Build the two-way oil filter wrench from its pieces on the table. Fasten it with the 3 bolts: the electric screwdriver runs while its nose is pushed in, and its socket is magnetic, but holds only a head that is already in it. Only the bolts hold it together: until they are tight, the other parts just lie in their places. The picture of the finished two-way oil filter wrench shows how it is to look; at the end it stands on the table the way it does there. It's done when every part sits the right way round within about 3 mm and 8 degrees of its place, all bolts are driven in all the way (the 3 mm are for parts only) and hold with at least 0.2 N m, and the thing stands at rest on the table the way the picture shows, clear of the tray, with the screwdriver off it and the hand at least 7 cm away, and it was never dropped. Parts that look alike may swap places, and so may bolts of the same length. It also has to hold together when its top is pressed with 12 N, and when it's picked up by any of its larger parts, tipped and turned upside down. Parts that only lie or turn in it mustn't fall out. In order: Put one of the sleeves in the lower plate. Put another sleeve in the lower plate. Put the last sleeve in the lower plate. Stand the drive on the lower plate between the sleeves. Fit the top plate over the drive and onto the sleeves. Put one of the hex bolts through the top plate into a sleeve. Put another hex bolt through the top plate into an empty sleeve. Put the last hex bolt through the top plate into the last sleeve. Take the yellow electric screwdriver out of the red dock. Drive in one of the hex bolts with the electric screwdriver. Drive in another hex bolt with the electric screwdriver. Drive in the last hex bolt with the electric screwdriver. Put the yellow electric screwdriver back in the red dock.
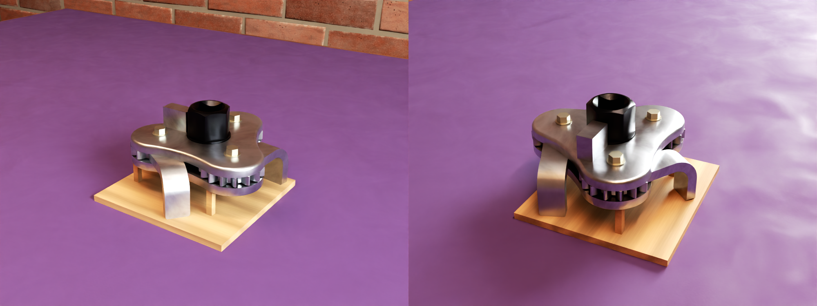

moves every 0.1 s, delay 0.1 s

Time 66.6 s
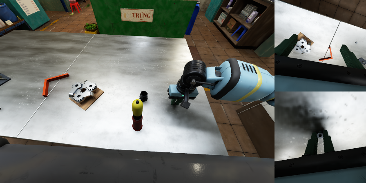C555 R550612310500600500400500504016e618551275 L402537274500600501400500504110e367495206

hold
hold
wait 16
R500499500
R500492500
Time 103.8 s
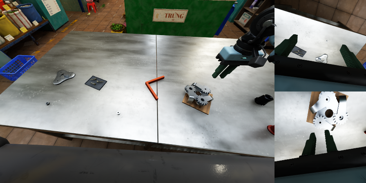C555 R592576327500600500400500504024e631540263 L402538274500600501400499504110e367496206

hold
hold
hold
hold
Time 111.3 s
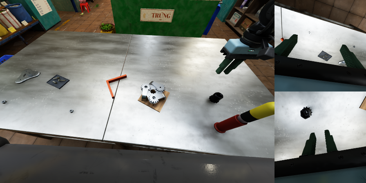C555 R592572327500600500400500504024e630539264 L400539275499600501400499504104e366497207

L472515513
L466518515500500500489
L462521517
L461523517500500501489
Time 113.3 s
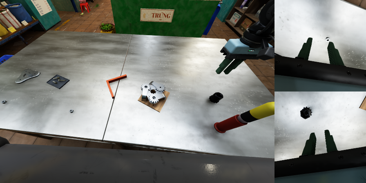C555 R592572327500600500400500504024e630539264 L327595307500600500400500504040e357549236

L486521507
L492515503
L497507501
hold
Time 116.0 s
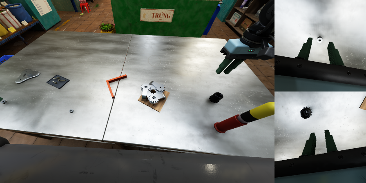C555 R592572327500600500400500504024e630539264 L320605310499600500400499504040e360556244

L500511502500500499494
L500513503
L500513503500500500496
L500512503
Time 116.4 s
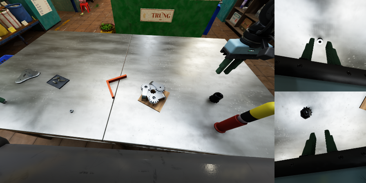C555 R592572327500600500400500504024e630539264 L320610311500600500400500504026e361558246

L500509502500500500496
L500505501
L500501500501500500492
hold
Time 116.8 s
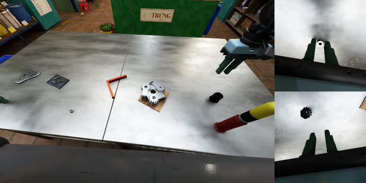C555 R592572327500600500400500504024e630539264 L320613311500600500400500504016e362559246

L499499500500499500493
hold
hold
hold
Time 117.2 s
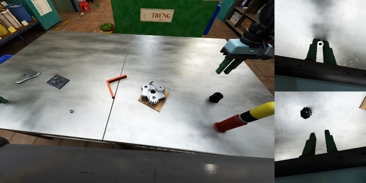C555 R592572327500600500400500504024e630539264 L320613311500600500400500503015e362559246

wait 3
Le502506501
hold
L501501500
hold
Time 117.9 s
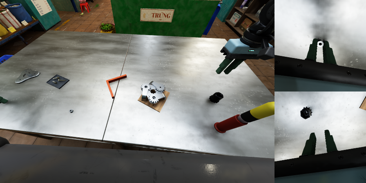C555 R592572327500600500400500504024e630539264 L320612311500600500400500503015e362560247

hold
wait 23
L501496500
L504487500500501500500
L512481501
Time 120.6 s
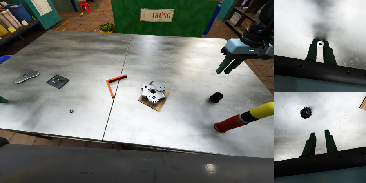C555 R592572327500600500400500504024e630539264 L321610311500600500400500503015e362559246

L527484502501502500500
L541489503501503499500
L548490504501503499500
L551490505502503499500
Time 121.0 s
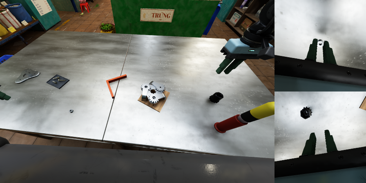C555 R592572327500600500400500504024e630539264 L337604313499600502400499507015e359558239

L552490505502503498500
L552490505502503498500
L552491505502503498500
L552492505501503499500
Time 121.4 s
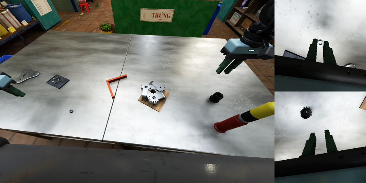C555 R592572327500600500400500504024e630539264 L359600315501600505401500511015e359558237

L552492505501503499500
L552491505502504499500e505504512
L551492505502504499500e505502514
L550492505502503499500e506502517
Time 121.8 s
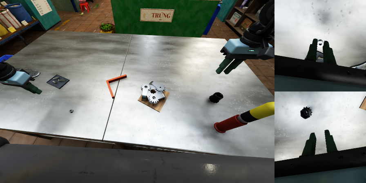C555 R592572327500600500400500504024e630539264 L382596318502600508401500517015e361562242

L551494506501503499500e508503521
L552493506502503499500e510503523
L552494505502503499500e511502525
L552495505502503499500e513501527
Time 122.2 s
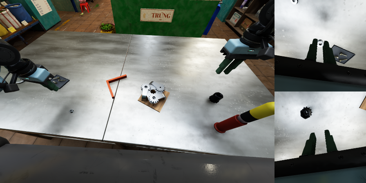C555 R592572327500600500400500504024e630539264 L404594320503599510402501521015e365563252

L552495505502504499500e516501529
L552496505502504499500e517499529
L551497505501503499500e519498530
L551497505501503499500e521497531
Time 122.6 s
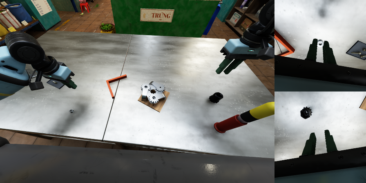C555 R592572327500600500400500504024e630539264 L427592322504599512403501526015e372563265

L551498505502503499500e522494531
L552499504502503500500e526496530
L552499504502504500500e529494530
L552500504502504499500
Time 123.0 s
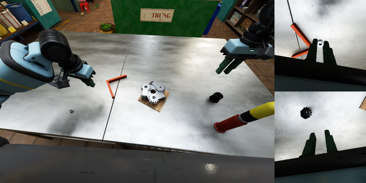C555 R592572327500600500400500504024e630539264 L450592325505599515405500531015e384561279

L552501505502503499500e535501528
L552501505502503500500
L551501505502503500500e539498524
L551502505502502499500e537491521
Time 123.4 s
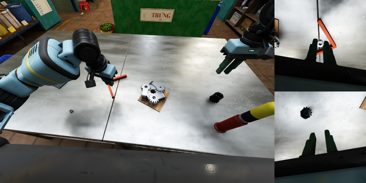C555 R592572327500600500400500504024e630539264 L469591326506598517406500535015e396560287

L552503504501502499500
L552504504501502500500
L552505504
L551504504e545497511
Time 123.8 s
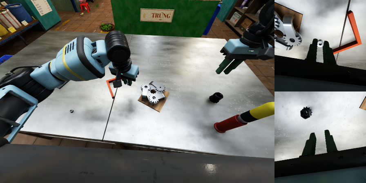C555 R592572327500600500400500504024e630539264 L495593329506598518407499537015e420559298

L547503504
L538504503
L524509502
L512512501
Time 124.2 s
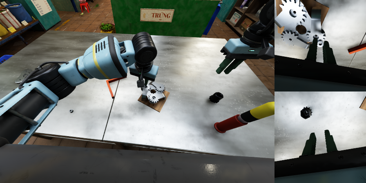C555 R592572327500600500400500504024e630539264 L511596330506598518407499537015e435558300

L504508500
L501502500
hold
hold
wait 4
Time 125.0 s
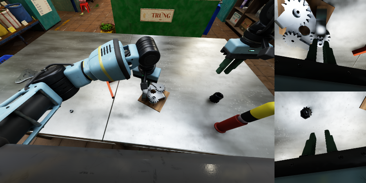C555 R592572327500600500400500504024e630539264 L512598330507598518407499537015e436559299

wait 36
L500504500500501499500
L501508500
L500508500501500499500
L500506500
L500504499500500500500
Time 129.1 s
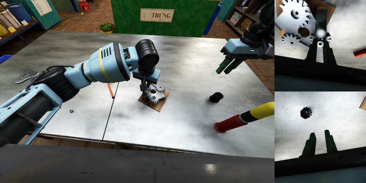C555 R592572327500600500400500504024e630539264 L512600330508598519407500538015e435561299

L500502498
L500502497499500500500
L499502497498500501500
L499501498494500502500
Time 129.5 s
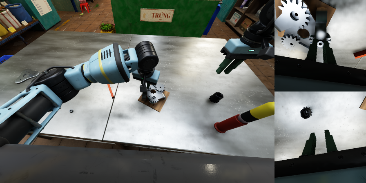C555 R592572327500600500400500504024e630539264 L512601330508598519407500538015e435561299

L499502499491500504500
L499502499489500505500
L500501500489500505500
L500501500492500504500
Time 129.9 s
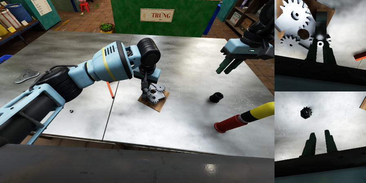C555 R592572327500600500400500504024e630539264 L512601330503600506407501538015e441560299

L500501500
hold
hold
hold
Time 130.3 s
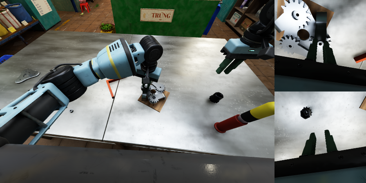C555 R592572327500600500400500504024e630539264 L513602330501600501407500537015e442559299

hold
Le508524491
hold
L499501501500500500500
hold
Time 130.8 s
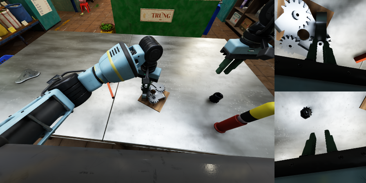C555 R592572327500600500400500504024e630539264 L512602330501600501407500538015e444566297

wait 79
L500500500500500500514
L500500500500500500509
hold
hold
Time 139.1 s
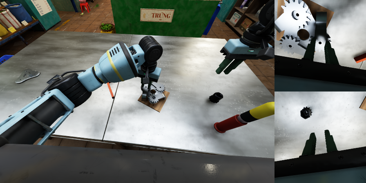C555 R592572327500600500400500504024e630539264 L512602330501600501407500538024e444566297

L500499500
L498491500e497492503
L495481499e491482507
L482480495501501500505e475477508
L467485490500502500500e458476506
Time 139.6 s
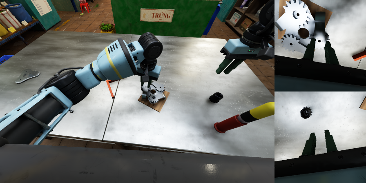C555 R592572327500600500400500504024e630539264 L511596330501600501407500538024e439559299

L456490486499503500500e448475502
L451493484499503500500e446482497
L450493483500503500500e445484492
L449495482499503500505e447488488
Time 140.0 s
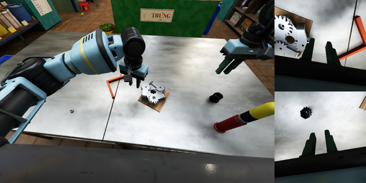C555 R592573327500600500400500504024e630539264 L492593324501600502409500542029e416551298

L449496483499503500500
L449499483499503501503
L450501483499503501500
L450503483499503500500
